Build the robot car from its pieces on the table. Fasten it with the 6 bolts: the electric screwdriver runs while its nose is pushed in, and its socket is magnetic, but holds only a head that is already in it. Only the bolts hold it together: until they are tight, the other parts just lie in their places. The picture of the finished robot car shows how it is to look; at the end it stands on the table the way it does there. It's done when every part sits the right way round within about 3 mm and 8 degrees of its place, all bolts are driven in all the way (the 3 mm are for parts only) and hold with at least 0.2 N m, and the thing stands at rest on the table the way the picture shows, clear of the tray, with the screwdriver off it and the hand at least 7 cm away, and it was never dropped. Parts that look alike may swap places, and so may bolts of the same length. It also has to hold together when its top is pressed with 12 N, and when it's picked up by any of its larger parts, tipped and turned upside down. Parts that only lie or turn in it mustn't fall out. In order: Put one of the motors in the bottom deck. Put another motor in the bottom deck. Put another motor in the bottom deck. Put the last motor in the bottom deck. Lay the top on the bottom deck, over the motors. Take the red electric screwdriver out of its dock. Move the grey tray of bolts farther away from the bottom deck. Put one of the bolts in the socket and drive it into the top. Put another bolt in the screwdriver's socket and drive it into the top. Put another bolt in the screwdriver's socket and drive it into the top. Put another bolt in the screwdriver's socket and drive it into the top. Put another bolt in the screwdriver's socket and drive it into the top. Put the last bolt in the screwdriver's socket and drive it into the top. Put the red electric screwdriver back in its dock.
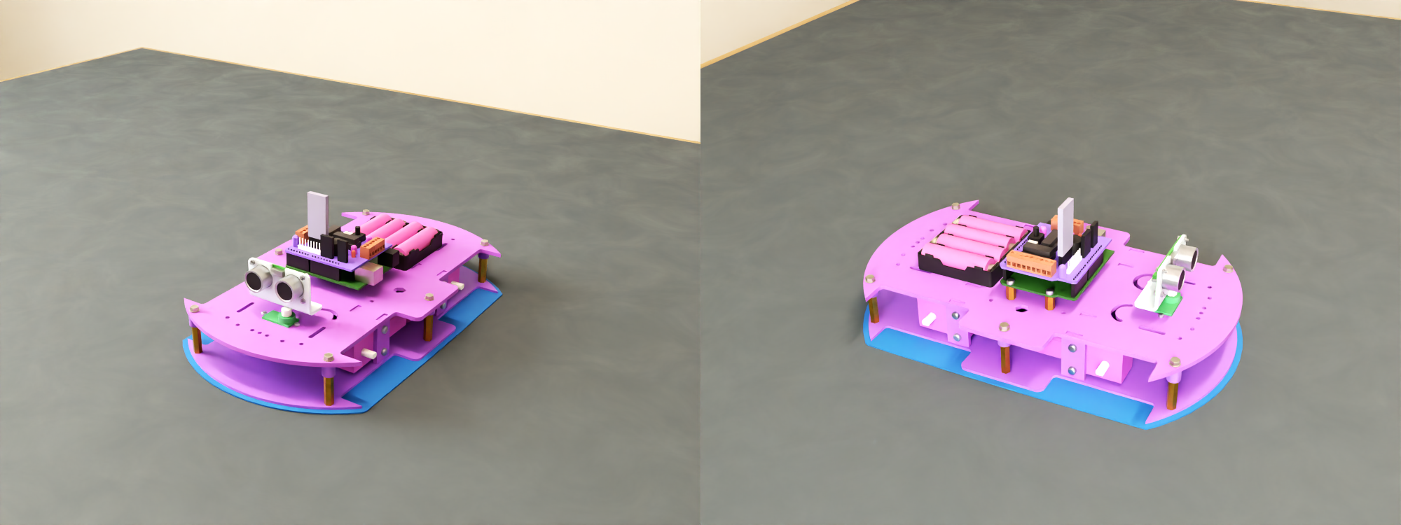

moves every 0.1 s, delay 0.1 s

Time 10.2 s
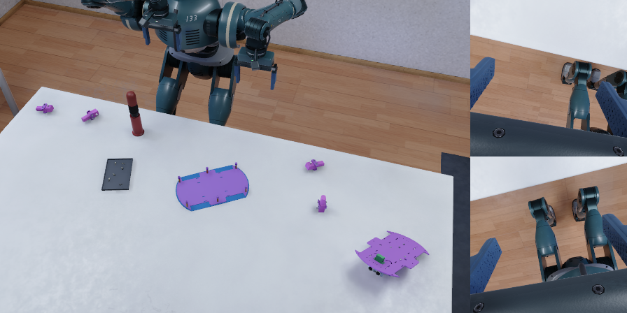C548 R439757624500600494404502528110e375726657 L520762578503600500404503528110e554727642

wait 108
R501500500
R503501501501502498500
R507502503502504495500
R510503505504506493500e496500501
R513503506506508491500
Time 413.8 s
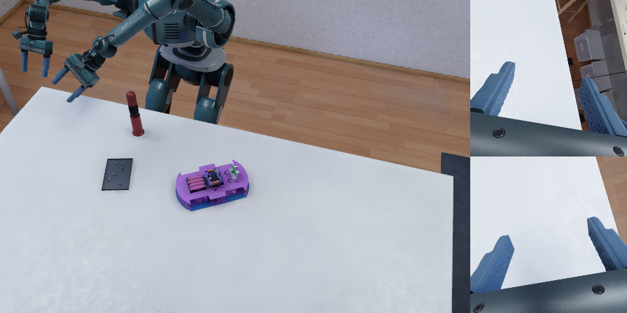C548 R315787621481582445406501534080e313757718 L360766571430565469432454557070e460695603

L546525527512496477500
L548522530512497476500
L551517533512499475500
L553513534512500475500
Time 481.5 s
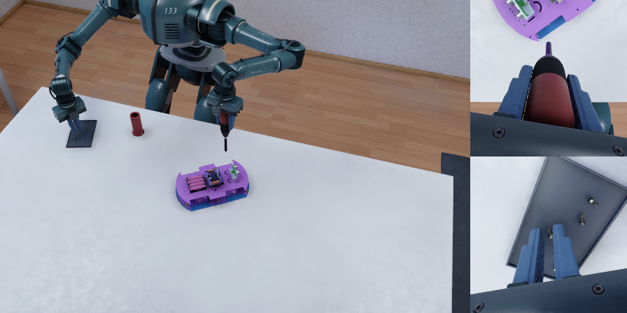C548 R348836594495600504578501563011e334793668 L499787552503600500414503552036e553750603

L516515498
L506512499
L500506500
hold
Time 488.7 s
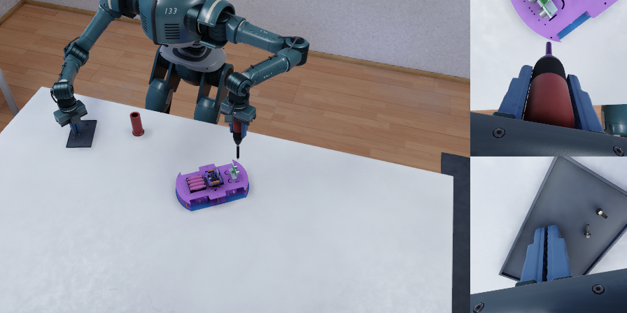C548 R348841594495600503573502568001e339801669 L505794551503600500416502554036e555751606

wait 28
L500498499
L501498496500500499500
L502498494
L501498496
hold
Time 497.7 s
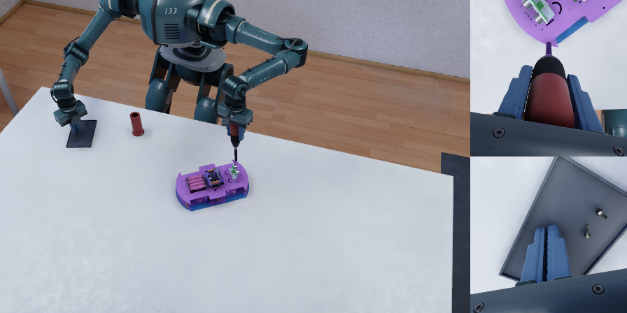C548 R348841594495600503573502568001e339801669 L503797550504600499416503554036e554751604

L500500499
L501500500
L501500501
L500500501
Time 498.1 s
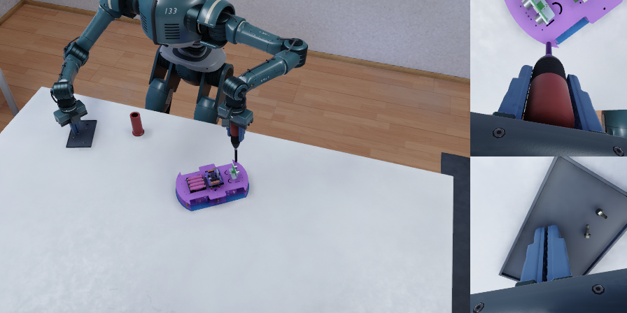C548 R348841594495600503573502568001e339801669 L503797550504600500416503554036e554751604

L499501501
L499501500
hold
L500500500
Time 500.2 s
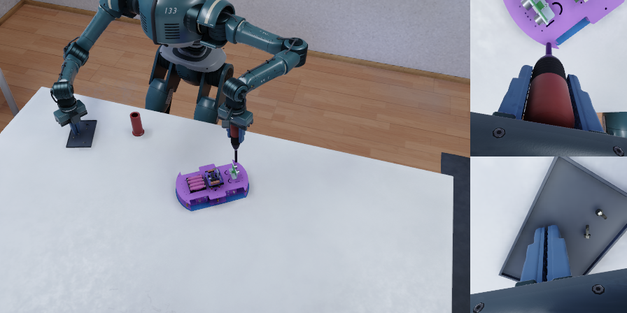C548 R348841594495600503573502568001e339801669 L503799550504600499416503554036e554751604

hold
hold
L500505500
hold
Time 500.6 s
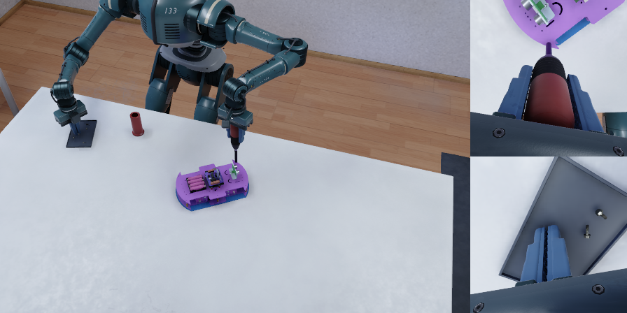C548 R348841594495600503573502568001e339801669 L503799550504600499416504554036e554751604

hold
hold
hold
hold
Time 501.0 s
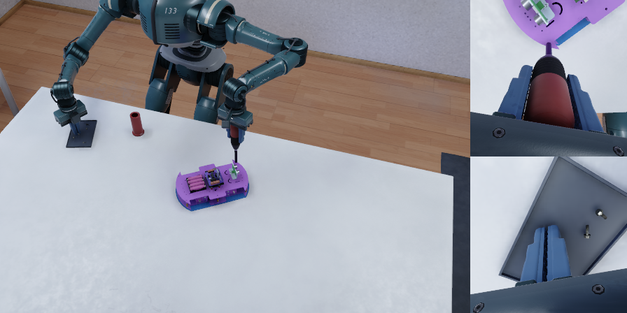C548 R348841594495600503573502568001e339801669 L503799550504600499416504554036e554751604

L500505500
hold
hold
hold
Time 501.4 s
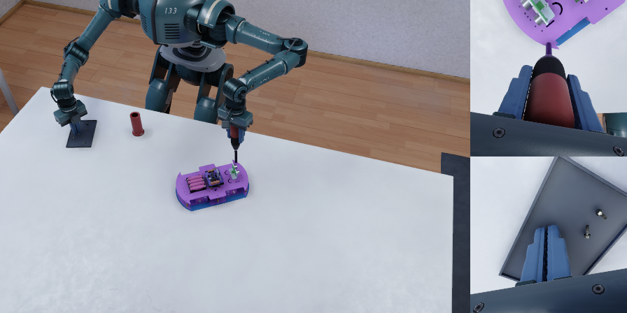C548 R348841594495600503573502568001e339801669 L503799550504600499416504554036e554751604

hold
hold
L500505500
hold
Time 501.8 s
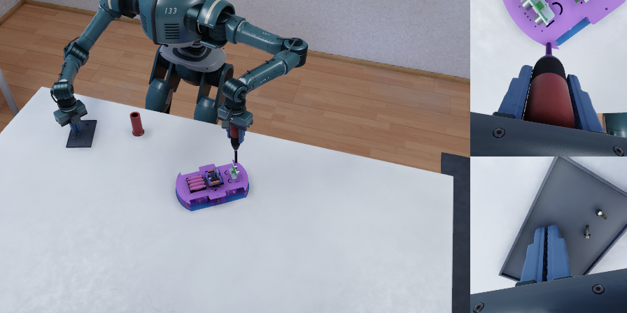C548 R348841594495600503573502568001e339801669 L503799550504600499416504554036e554751604

hold
hold
hold
L500505500
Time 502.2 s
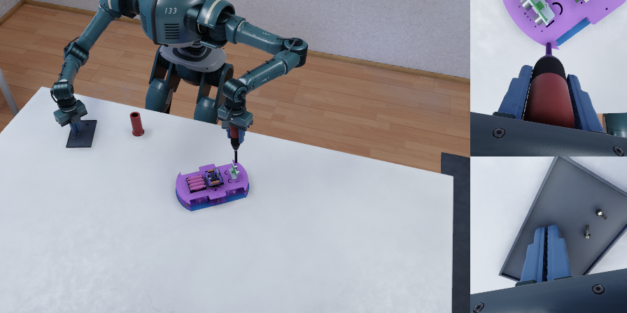C548 R348841594495600503573502568001e339801669 L503800550504600499416504554036e554751604

hold
hold
hold
hold
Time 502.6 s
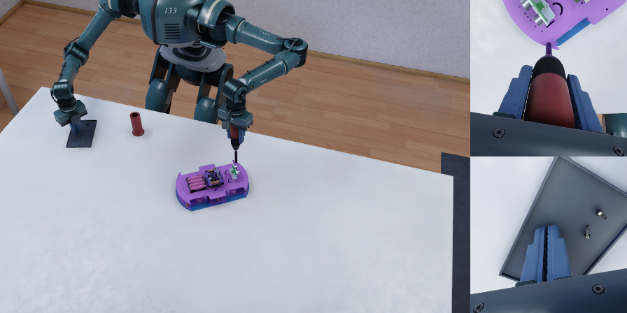C548 R348841594495600503573502568001e339801669 L503800550504600499416504554036e554751604

hold
hold
hold
hold
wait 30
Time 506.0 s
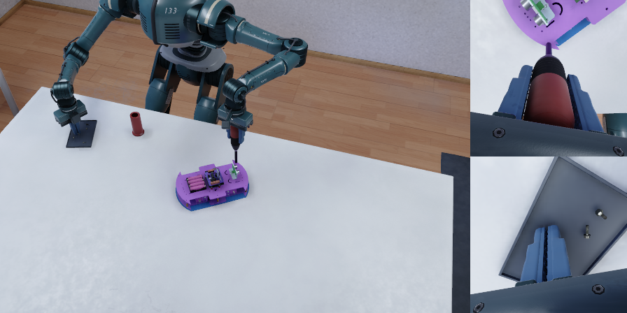C548 R348841594495600503573502568001e339801669 L503800550504600499416504554036e554751604

hold
hold
hold
hold
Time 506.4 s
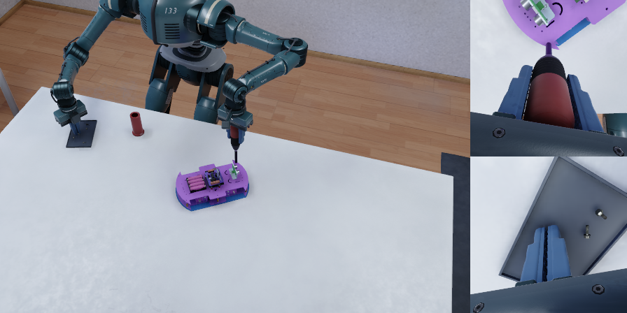C548 R348841594495600503573502568001e339801669 L503800550504600499416504554036e554751604

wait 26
R500500500 L500504500
R502491499500500499500 L500499500
R505480498498500497500 L500492500
R517477490492498491500 L500485500
R530482484487497484500 L498478501
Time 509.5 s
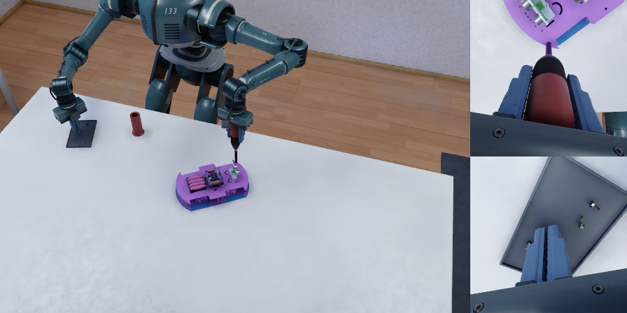C548 R351834592501600498572501569001e339801668 L503797550504600500416503554036e554751604

R541487479483496479500 L486474502
R545489477480495477500 L472474503
R546489476479495476500 L458479504
R545487476479495475500e518519508 L450485506
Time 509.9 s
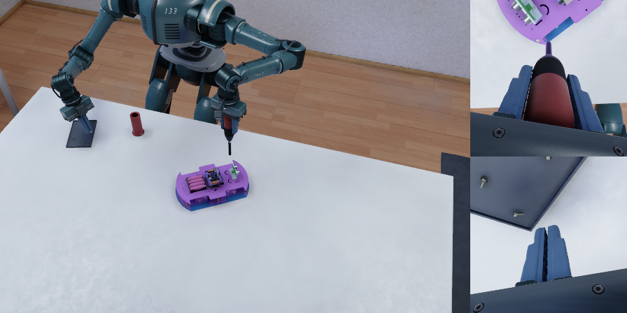C548 R367829584528593476568498573001e344805670 L496788551504600499416503554036e551751600

R545486477479496475500 L446490508
R546486478479496475500 L446490509
R545486479479495475500 L447489509e467495472
R543487480480495476500 L449490509
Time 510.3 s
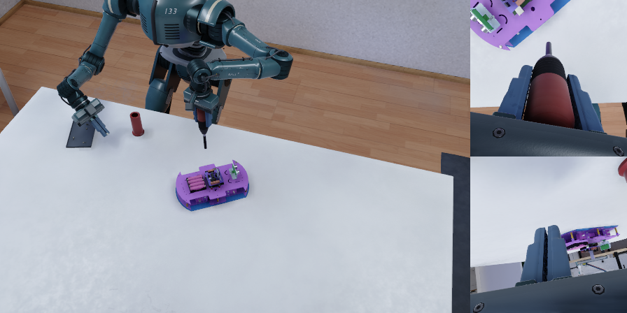C548 R386822575560566454562498578001e353813672 L473783554504600499416504554036e539751588

R537488482482496479500 L448490509
R531489485485497482500 L447490509
R522491489489498487500 L446490509500500501500e457488480
R515495493493499492500e514505497 L446490510e457482484
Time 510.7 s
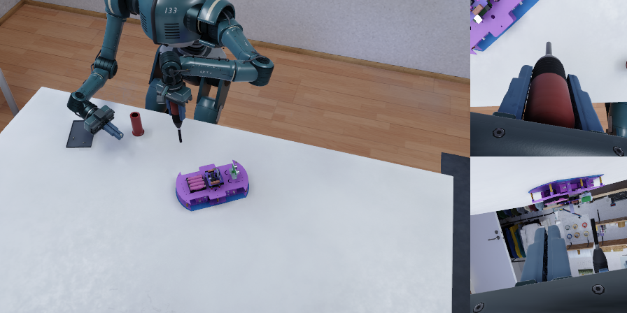C548 R401817567578531446557501582001e368818670 L448779559504600499416504554036e517747575

R507498497496500496500 L446490509
R503500500 L446491508
L446490509e451484493
L448490509e454478498
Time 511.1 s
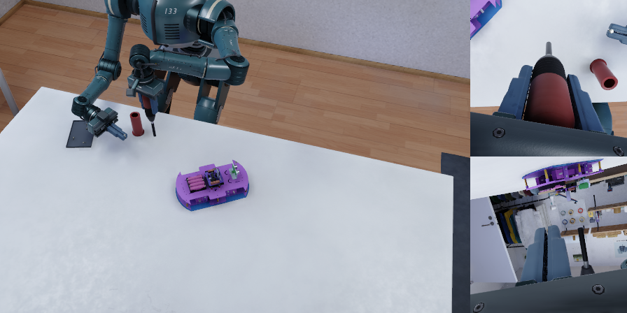C548 R403816567579526444557502582001e370819670 L428776562504600499416503554036e502743571

L451489508
L454492507
L464499506
R500500500 L475507505
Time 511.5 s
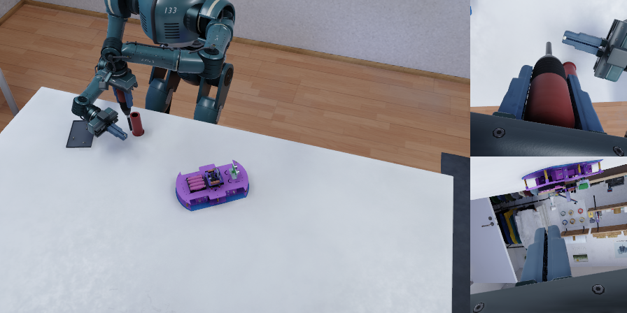C548 R403816567579526444557502582001e370819670 L408772566504600499416503554036e482737571

L488512502
L496511500
L500507500
hold
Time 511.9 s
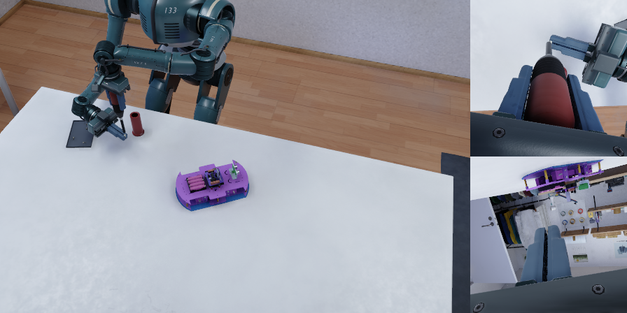C548 R403816567579526445557502582001e370819670 L403777567503600499416503554036e476739572

hold
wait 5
Le499508499
Le496518499
Le494523499
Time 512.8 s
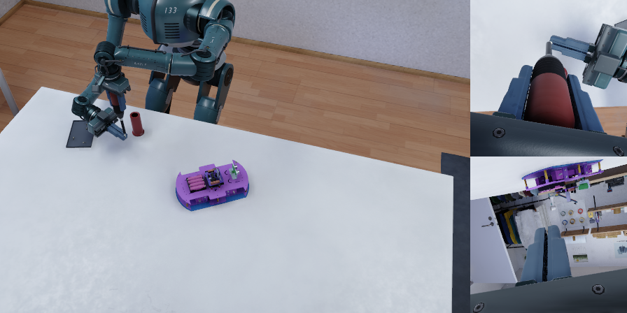C548 R403816567579526445557502582001e370819670 L403777567503600499416503554036e476740571

Le493523500
Re499498500 Le493520500
hold
hold
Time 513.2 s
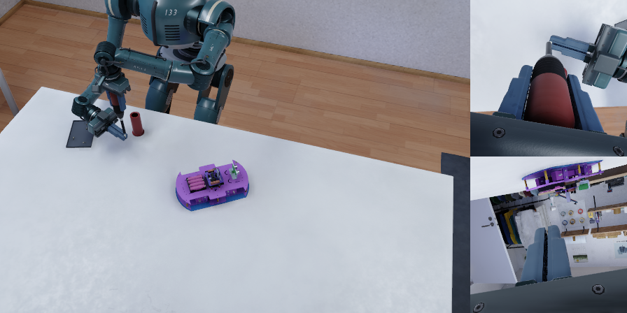C548 R403816567579526445557502582001e370820670 L403777567503600499416503554036e473750571

hold
hold
hold
hold
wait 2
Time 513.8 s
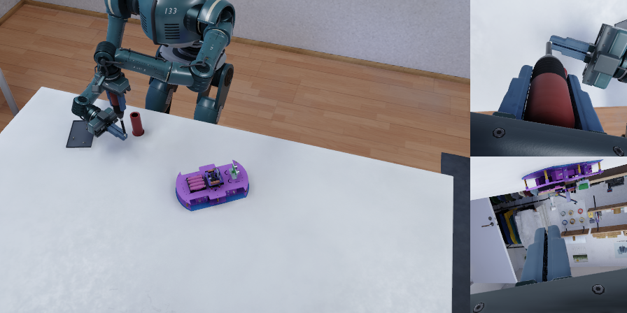C548 R403816567579526445557502582001e370819670 L403777567503600499416503554036e473750571

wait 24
L499501501
L498504502
L499507503
L499507502
L500504500
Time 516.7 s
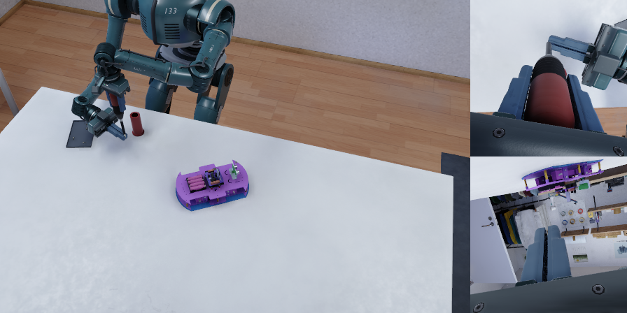C548 R403816567579526445557502582001e370819670 L402779567503600499416503554036e473751571

L500502500500503500500
R500499500 L500501500500511500500
L499501500500517500500
L500500501500519500500
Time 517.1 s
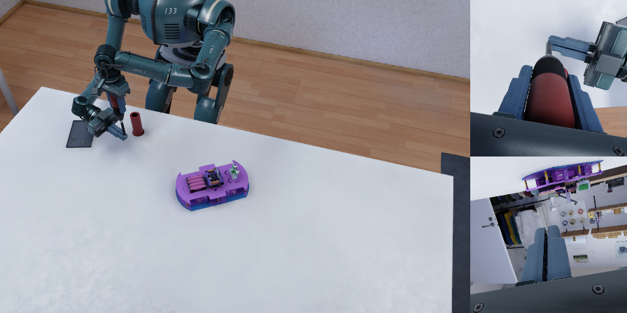C548 R403816567579526445557502582001e370819670 L402781568503600499420503560036e473752571

L500500501500519501500
L501500501500519501500
L501500500501519500500
L501499499501519500500
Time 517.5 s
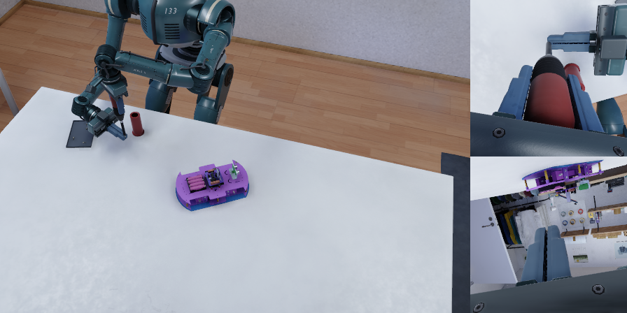C548 R403816567579526445557502582001e370819670 L403781568503600498439503579036e473752571

L501500499501513500500
L500500499500498500500
L498500499500486500500
L498500500500481500500
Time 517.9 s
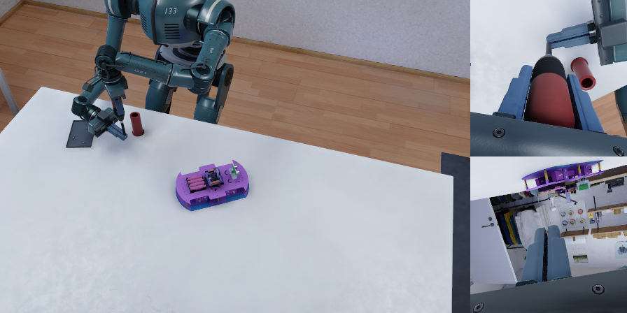C548 R403816567579526445557502582001e370819670 L403781567502600498452502588036e473753571

L498500502499481500500
L499500502499481501500
L500500502500481501500
L501500501501481501500
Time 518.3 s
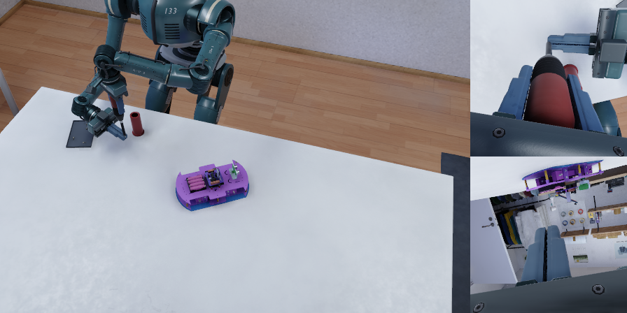C548 R402816567579526445557502582001e370819670 L402781568504600498430504571036e472753571

L501500500501481501500
L501500500501481500500
R500499500500500500500 L500500500500481500500
L499500500500481500500
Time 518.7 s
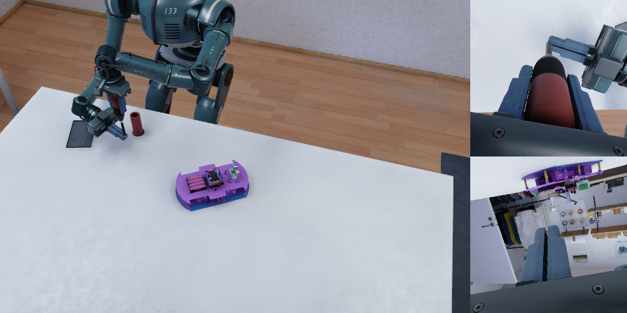C548 R403816567579526445557502582001e370819670 L403781567503600500413503549036e473754571

L499500500500481500500
L499500500500482500500
L500500501500482500500
L500500501500481501500
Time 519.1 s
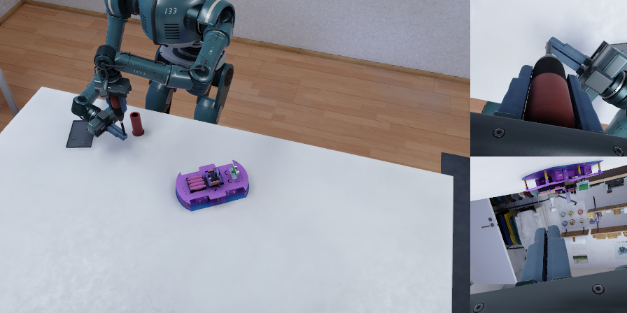C548 R403816567579527445557502582001e369819670 L402781568503600500402503520036e472754572

L500500500500484501500
L500499500500491500500
L500500500500497500500
hold
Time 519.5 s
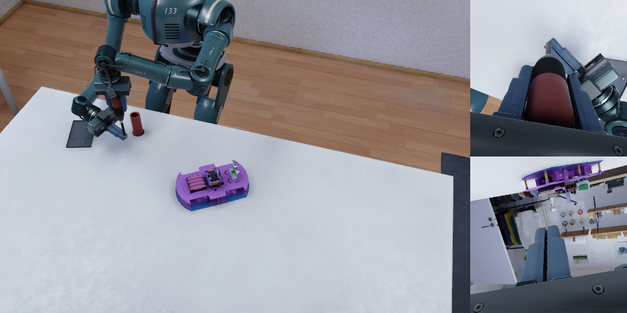C548 R403816567579527445557502582001e369819670 L402781568503600500400503502036e472755572

hold
Le493519503
hold
hold
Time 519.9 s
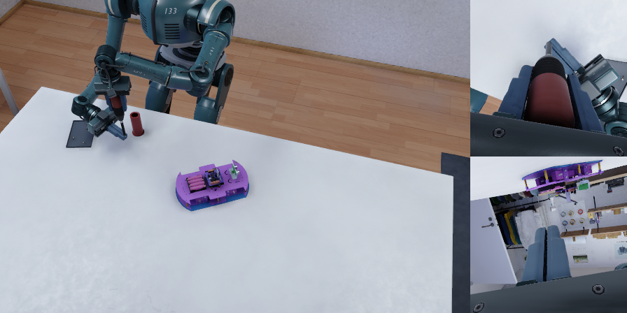C548 R403816567579526445557502582001e369819670 L402781568503600500400503502036e471758572

R500499500
hold
hold
hold
hold
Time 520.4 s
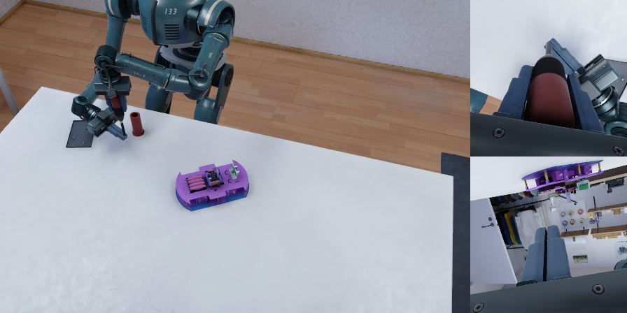C548 R403816567579526445557502582001e369820670 L402781568503600500400503502036e470760572

R500500500500500500514
R500500500500500500511
L500498500e502495499
hold
hold
